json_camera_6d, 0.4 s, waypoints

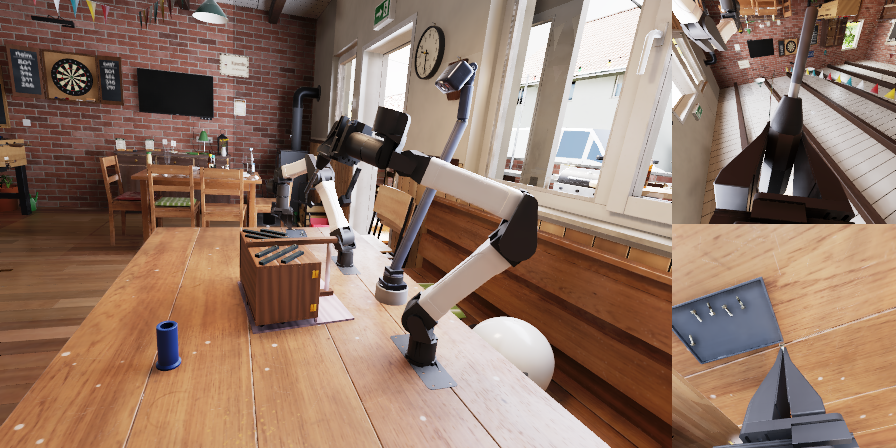R -212 15 1636, -9 98 20, 14 21 -97, 1. L -26 -179 879, -58 -40 71, -72 -15 -68, 34. Camera 483, 7 -97 -24
{"right": {"position": [-0.212, 0.015, 1.636], "rotation": [0.986, 0.064, 0.152, 0.136, 0.208, -0.969], "gripper": 0.001}, "left": {"position": [-0.026, -0.179, 0.879], "rotation": [-0.383, 0.902, 0.199, -0.717, -0.155, -0.680], "gripper": 0.034}}

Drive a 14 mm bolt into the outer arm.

{"right": {"position": [-0.233, 0.015, 1.551], "rotation": [0.995, 0.084, 0.051, 0.044, 0.081, -0.996], "gripper": 0.000}, "left": {"position": [-0.026, -0.179, 0.879], "rotation": [-0.383, 0.902, 0.199, -0.717, -0.155, -0.679], "gripper": 0.023}}
